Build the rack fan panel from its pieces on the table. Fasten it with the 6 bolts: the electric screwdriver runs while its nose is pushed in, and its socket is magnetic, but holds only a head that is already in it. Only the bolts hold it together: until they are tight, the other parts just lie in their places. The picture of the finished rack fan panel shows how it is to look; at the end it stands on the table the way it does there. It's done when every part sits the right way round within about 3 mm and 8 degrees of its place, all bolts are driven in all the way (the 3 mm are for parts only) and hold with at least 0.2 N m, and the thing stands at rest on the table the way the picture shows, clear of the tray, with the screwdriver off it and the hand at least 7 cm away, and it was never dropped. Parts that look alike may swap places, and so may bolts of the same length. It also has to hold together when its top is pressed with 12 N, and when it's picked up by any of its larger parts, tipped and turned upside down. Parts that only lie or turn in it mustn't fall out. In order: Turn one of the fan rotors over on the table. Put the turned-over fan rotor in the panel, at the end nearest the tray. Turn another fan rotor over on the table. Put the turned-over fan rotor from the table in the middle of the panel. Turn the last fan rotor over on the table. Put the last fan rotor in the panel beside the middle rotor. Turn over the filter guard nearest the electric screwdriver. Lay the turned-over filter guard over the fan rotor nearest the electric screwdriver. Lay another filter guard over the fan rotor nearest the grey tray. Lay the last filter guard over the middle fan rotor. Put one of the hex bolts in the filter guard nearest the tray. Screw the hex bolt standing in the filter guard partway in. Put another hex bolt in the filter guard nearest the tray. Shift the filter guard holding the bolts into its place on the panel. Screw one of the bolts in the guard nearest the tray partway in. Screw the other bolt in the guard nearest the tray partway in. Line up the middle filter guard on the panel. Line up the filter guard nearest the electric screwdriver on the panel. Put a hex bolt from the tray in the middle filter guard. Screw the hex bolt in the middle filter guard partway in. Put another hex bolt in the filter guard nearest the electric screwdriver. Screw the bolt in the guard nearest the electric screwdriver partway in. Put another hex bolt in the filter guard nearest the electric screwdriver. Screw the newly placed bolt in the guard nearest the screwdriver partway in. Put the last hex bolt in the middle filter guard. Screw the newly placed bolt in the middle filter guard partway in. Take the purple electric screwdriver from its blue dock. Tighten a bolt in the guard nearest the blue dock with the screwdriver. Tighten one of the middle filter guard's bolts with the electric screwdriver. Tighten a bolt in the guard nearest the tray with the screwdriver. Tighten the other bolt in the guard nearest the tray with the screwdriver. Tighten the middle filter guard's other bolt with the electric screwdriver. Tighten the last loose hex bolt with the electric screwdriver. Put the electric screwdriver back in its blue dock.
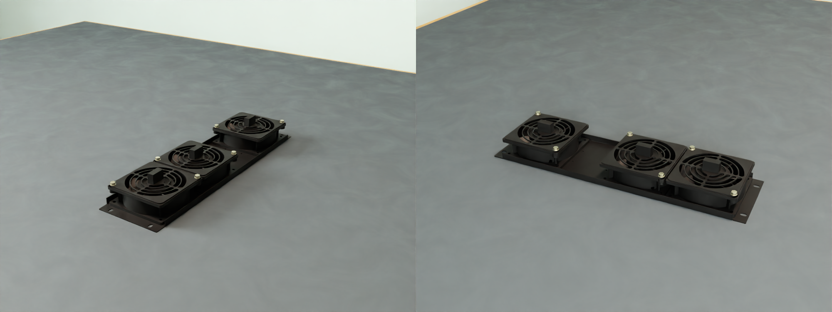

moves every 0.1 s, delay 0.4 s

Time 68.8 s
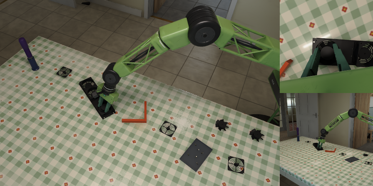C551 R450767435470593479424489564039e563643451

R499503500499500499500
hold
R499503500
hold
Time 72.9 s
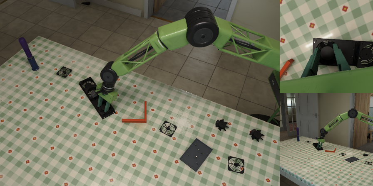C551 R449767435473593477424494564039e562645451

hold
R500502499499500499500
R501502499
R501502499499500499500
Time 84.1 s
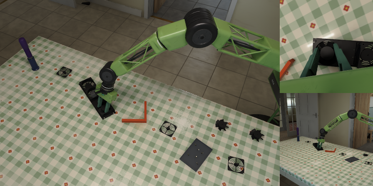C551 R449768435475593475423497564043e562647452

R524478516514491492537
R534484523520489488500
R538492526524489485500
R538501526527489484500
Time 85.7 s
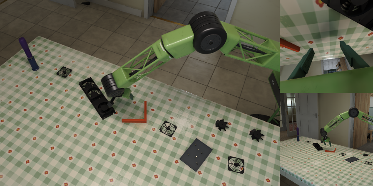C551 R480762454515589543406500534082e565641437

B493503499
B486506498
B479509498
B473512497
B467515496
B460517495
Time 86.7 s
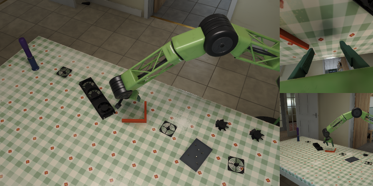C551 R489762451516589543406500535081e576641433

R500500499 B438525493
B435526493
B433526493
B433526492
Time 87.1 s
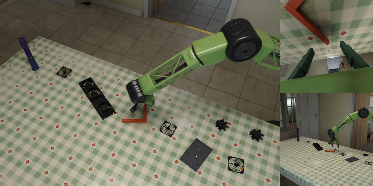C551 R512762444517589543407500537082e596641425

B433526492
B432525493
B433525493
B435524493
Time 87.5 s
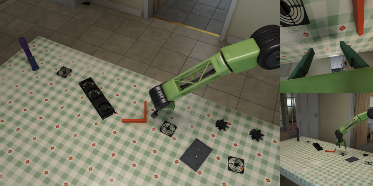C551 R539762435517589543408500538082e623641415

B437522493
B441521493
B445519494
B449517495
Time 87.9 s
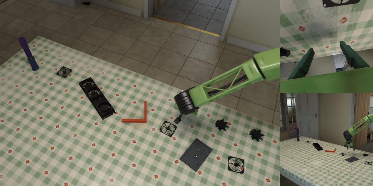C551 R566762427518589542409500541082e650641404

B454516495
B460513495
B466511496
B472509497
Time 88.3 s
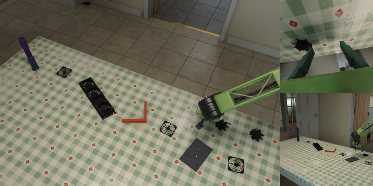C551 R591762419519589542409500542082e674641395

B479507498
B486505498
hold
hold
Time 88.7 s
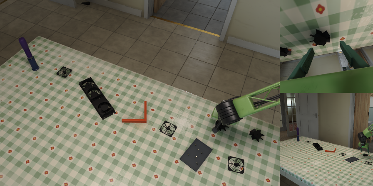C551 R606762414520589542410499544082e691641389

hold
hold
hold
hold
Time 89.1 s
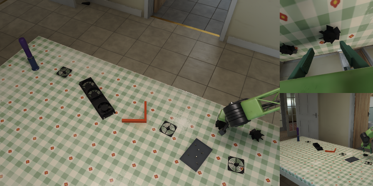C551 R614762412520589542410499544082e697641386

hold
hold
hold
hold
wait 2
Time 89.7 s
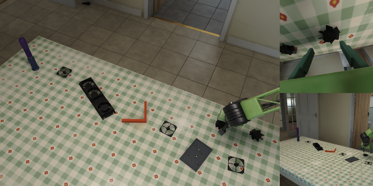C551 R614762412520589541410500544082e697641386

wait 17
R498502499504500499500
R494506498509499496500
R491510495513498494500
R489510494516497493500
R490510495515498494500
R493512498510499496500
R497510500506499498500
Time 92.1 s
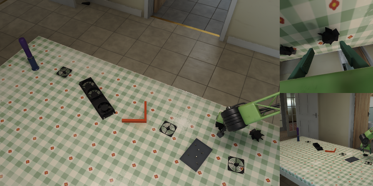C551 R612764411523584549410499543081e695645384

R499508500
R500507499
hold
hold
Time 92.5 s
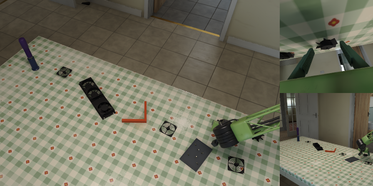C551 R609768410527573563409499541082e689660377

R500500500500500500460
R500500500500500500460
R500500500500500500460
R500500500500500500460
R500500500500500500490
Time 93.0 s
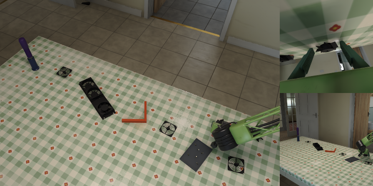C551 R609770410527571564408499540082e688663376

R500500500500500500490
R500500500500500500490
hold
hold
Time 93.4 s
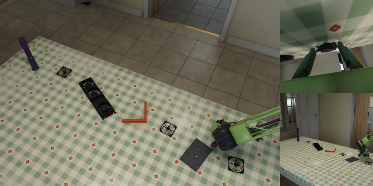C551 R609770410527571564408499540068e688663376

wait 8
R500499500499500500500
R499495499494500502500
R499491498487500505500
R499490497478500509500
R499492495471500512500
R499492494468500513500
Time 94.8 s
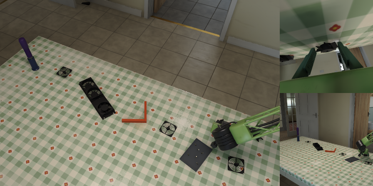C551 R609770410527572563408499540068e688663376

R498491494468500513500
R497492495469500512500
R497493496471500511500
R497494496474501511500
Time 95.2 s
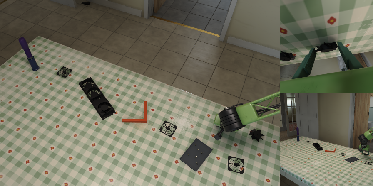C551 R608766408515592536409500540068e694648384

R498496496475501510500
R498496497476500510508
R498498497476500510500
R499498497476500510500
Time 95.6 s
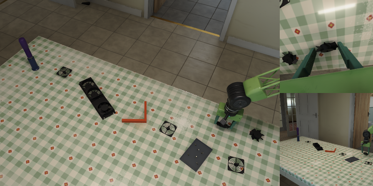C551 R607762406498600495409501541068e701634399

R499498498476500510500
R498499497475500510500
R499499497473500511500
R499500498473500511500
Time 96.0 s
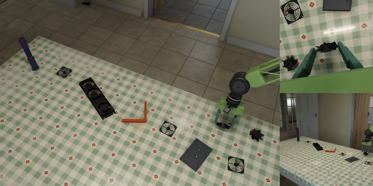C551 R607761405484591462409501541068e704631411

R499501498473500511500
R500503500478500509500
R501505504485500506500
R503506508491500504500
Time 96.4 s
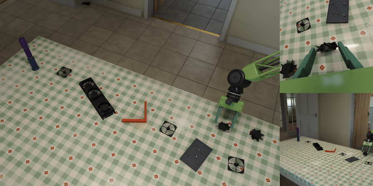C551 R607760405471569433409501541068e704636424

R504509510
R504511511499500500506
R503514509
R502516507501500500500
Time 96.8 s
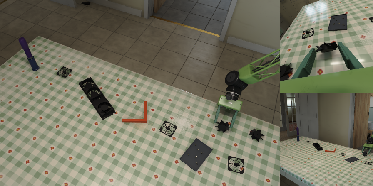C551 R607761406464545418409502541068e702646433

R501514504501500500514
R501508502501500500508
R500504501
hold
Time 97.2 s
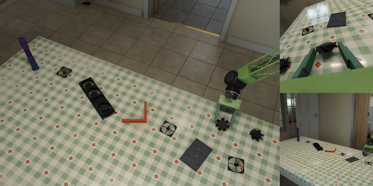C551 R609764410464542417409502540069e701651438

R500500500
hold
hold
hold
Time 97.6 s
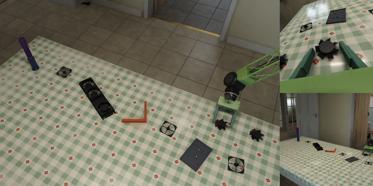C551 R609768411464543417409502540077e701654439

hold
hold
hold
hold
